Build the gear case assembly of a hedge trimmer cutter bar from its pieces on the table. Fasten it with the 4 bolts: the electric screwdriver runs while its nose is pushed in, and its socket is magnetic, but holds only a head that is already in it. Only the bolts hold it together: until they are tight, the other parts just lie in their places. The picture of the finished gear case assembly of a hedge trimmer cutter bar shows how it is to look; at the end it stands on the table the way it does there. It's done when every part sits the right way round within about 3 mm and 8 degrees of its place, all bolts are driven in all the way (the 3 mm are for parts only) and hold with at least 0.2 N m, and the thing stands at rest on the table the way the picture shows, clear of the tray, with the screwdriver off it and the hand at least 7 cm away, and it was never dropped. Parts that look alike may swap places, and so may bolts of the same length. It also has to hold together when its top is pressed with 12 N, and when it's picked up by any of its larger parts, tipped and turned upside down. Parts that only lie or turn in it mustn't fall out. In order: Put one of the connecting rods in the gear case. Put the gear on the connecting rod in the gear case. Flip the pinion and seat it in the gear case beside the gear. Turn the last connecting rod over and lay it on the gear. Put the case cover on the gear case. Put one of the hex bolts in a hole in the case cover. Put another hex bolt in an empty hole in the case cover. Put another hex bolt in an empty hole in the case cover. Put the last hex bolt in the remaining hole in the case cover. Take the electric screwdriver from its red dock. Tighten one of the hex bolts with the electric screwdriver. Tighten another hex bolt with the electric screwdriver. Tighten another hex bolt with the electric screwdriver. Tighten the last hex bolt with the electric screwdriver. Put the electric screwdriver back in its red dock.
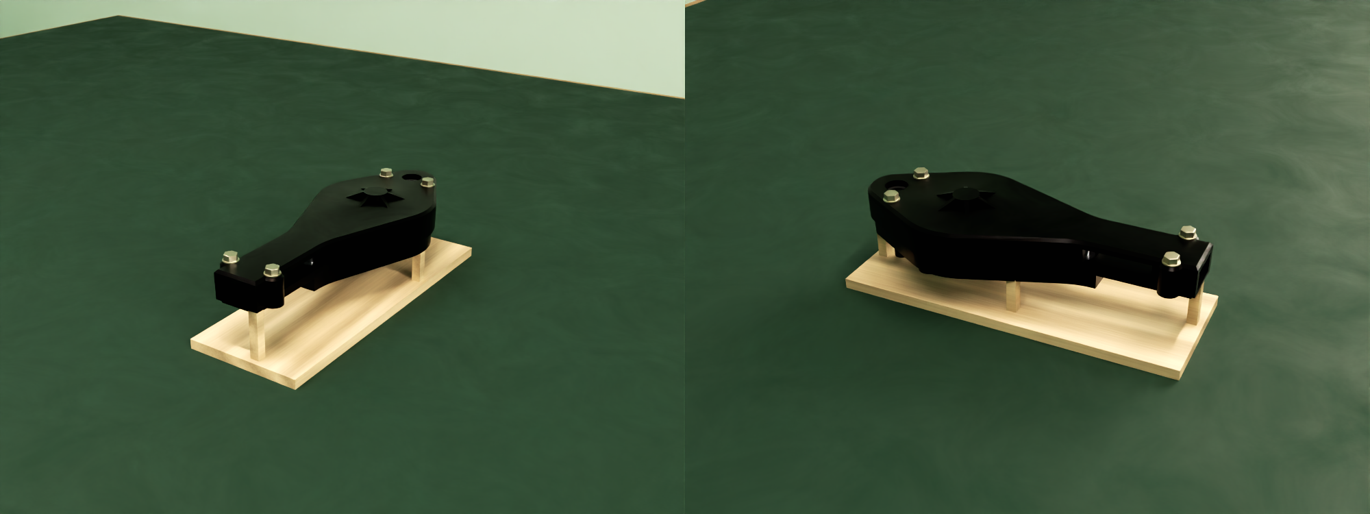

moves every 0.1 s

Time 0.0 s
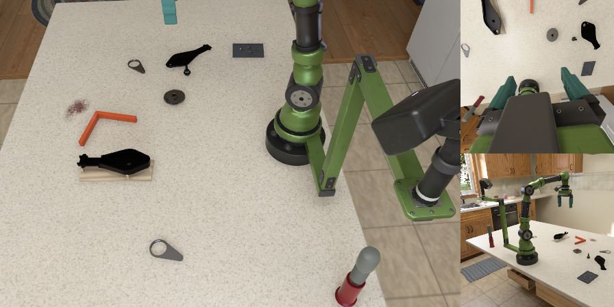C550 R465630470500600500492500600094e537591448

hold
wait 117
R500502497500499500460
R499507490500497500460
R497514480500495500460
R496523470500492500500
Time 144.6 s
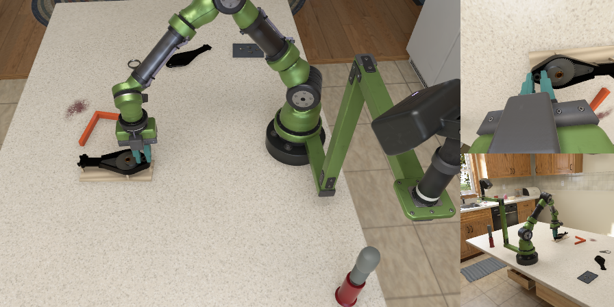C550 R443710420500600501401500489016e498608451

R500500500
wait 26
R500500500500500500514
R501500500500500500508
hold
hold
hold
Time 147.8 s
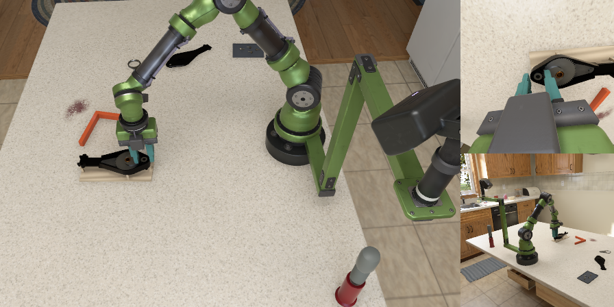C550 R443710420500600501401500489030e499608451

hold
hold
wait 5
R500497500
R499490499
R499485499
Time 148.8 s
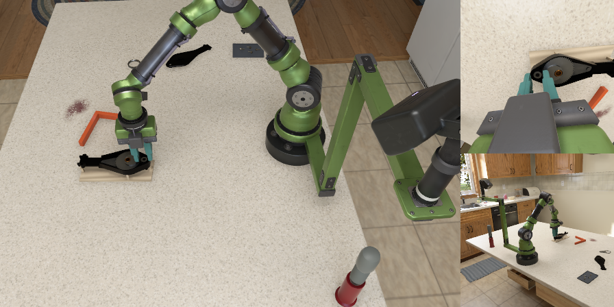C550 R443707420500600501401500489024e499608451

R500484500
R500487501
R500493501
hold
hold
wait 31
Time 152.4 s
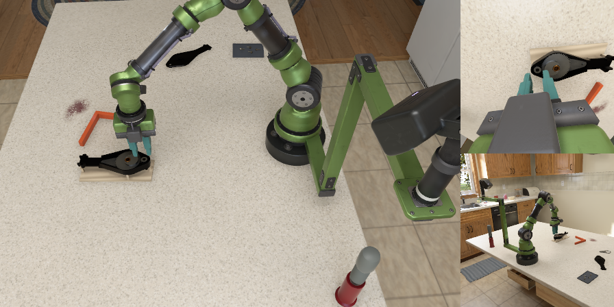C550 R443703420500600501401500489024e502606451

R499500503499502500540
R498500509499506500540
R496499518499512500540
R494498528498518501540
R491498536497523501538
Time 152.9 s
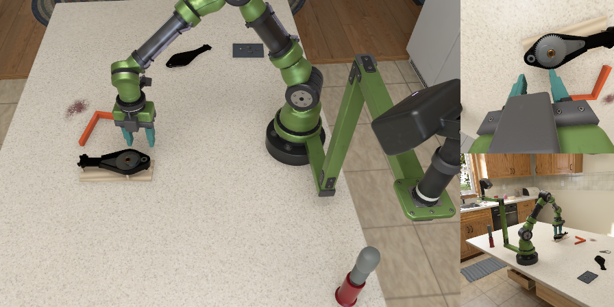C550 R441702430499600498401499510055e503605454

R489498542496527501500
R487498546496529501500
R486498548497530501500
R486499548497531502500
R487499548497531503500
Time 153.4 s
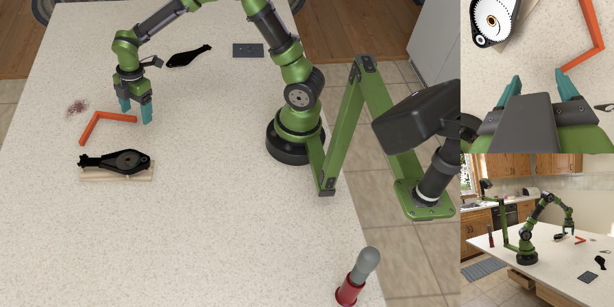C550 R434701455494600493422499562072e505606462

R487499549497531503500
R486499550498530503500
R486498551498530503500
R486499551498531503500
R487500550499531504500
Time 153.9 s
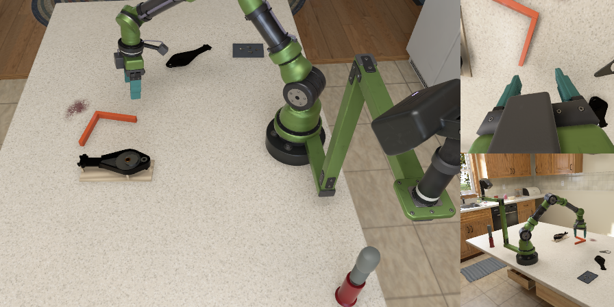C550 R427701480485599494463500593072e503609469

R488502549500530504500
R488502550500530504500
R487504551500531504500
R486505552501531505500
R487506552501530504500
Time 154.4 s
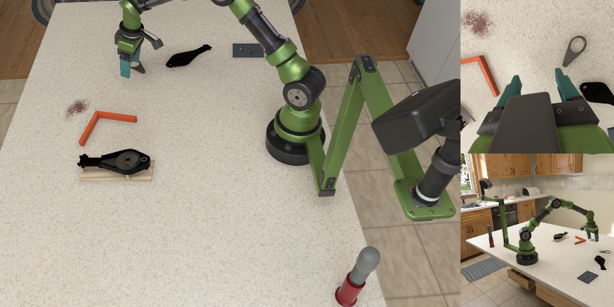C550 R420703511477597507526499596072e498616474

R488508551502530504500
R488512550502530504500
R489514546502527503500
R492513539502522502500
R494510529502517502500
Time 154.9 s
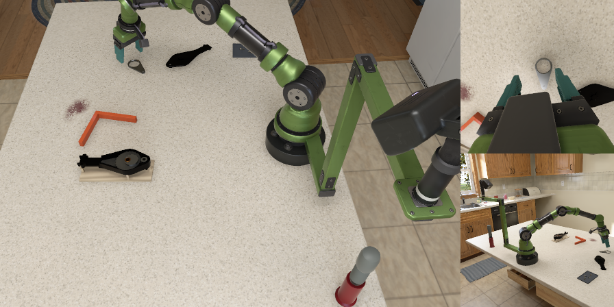C550 R414709535479596521569500572072e489632480

R495507520502512502500
R496504512501507501500
R498502505501503501500
hold
hold
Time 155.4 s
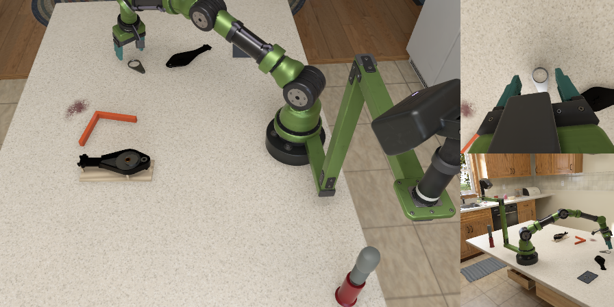C550 R413710539479595524576500565072e487637482

hold
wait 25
R500504500500500500485
R501512501
R501518501
R501518501
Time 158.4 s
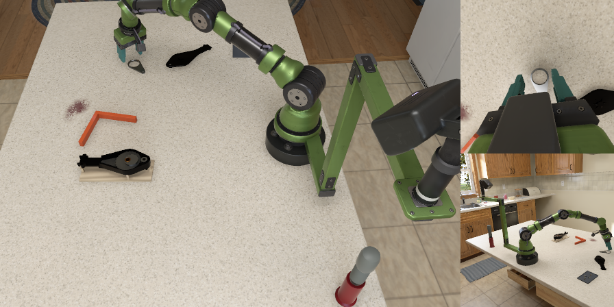C550 R413715540479595524575500566057e486639482

R501514500500501500500
R501508500
R500505500
R500505501
R500505501
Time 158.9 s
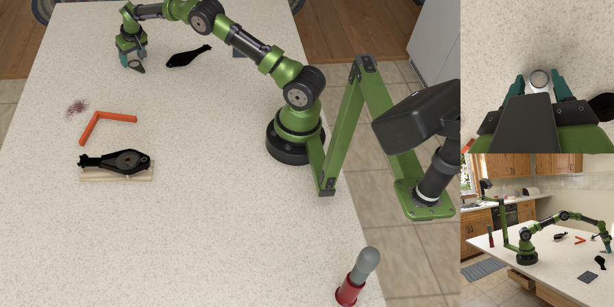C550 R414719540480595524576500565057e485641483

R501504501
R500503500
R500502500
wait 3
R500500500500500500491
hold
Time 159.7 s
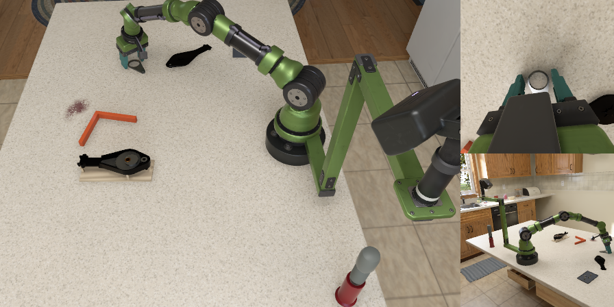C550 R414721540480595524576500565057e485641483

hold
hold
R500500500500500500491
hold
hold
hold
R500500500500500500491
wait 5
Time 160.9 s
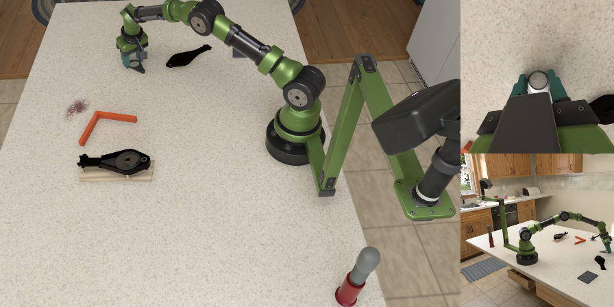C550 R414721540480595524576500565045e485642483

R500497500
R500492501
R501485499
R503480496500501499500
R510480485500504499500
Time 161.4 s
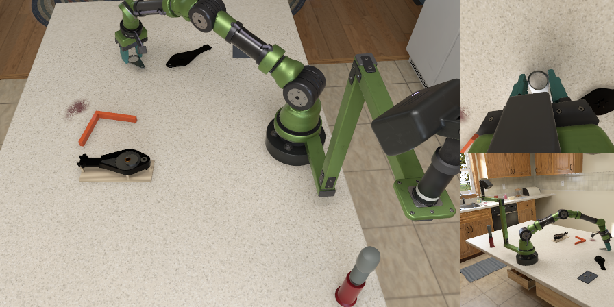C550 R415714539480595525577499564045e486638482

R518482473500508500500e512461480
R525485465500510500500
R530488461499511500500
R532492460499512499500
R531495460499512499500
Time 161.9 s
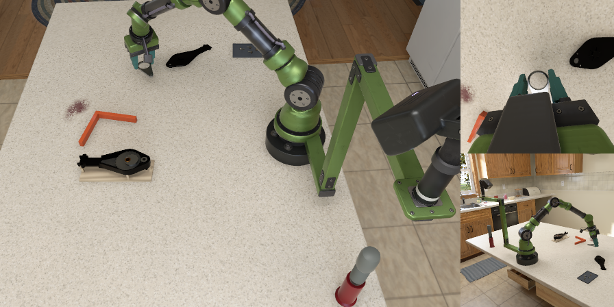C550 R429708519485595528588500548045e494617467

R529499460500512499500
R529503460500512499500
R529509462500512499500
R528514464500512500500
R525516468500510500500
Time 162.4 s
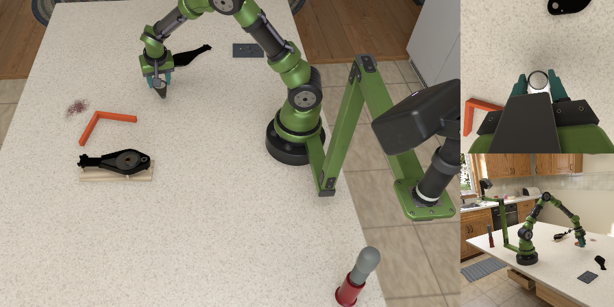C550 R445712498491595531596500528045e500607451

R521516474499508500500
R512515485499505499500
R504514495
R502511499
R501507499
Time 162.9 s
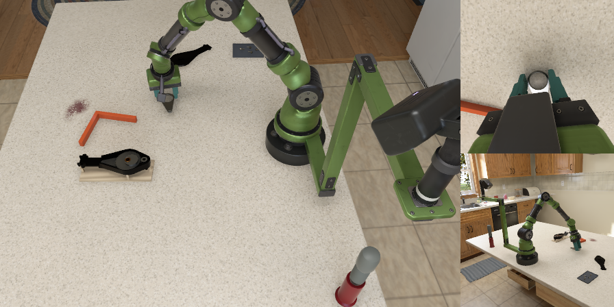C550 R450719493494595530598499522045e499608447

R500506500
R500506500
hold
R500501500
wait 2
R500500500500500500515
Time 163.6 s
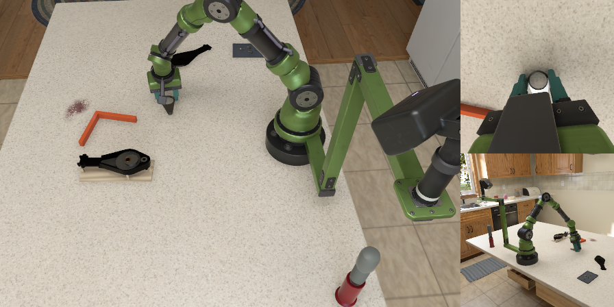C550 R450721493494595530598500522045e497609447

R500500500500500500511
hold
hold
hold
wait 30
R500497500
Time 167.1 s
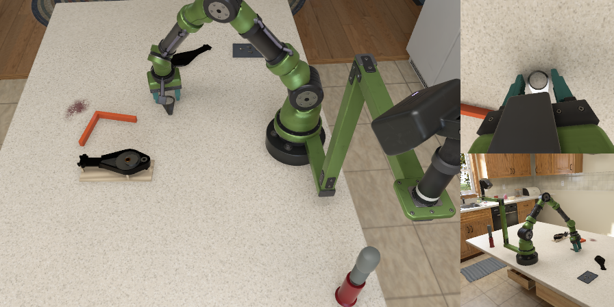C550 R450721493494595530598499522056e497609447

R499494499
R499490499499500500500
R500486499497500499500
R501488498489500498500
R502493497481500496500
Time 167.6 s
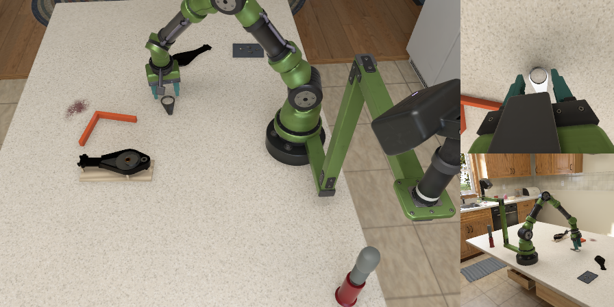C550 R450716492495597523598500522056e501606450

R502496497475500494500
R501497496472500493516
R500497495471500494500
R500496495470500494500
R501495496470500493500
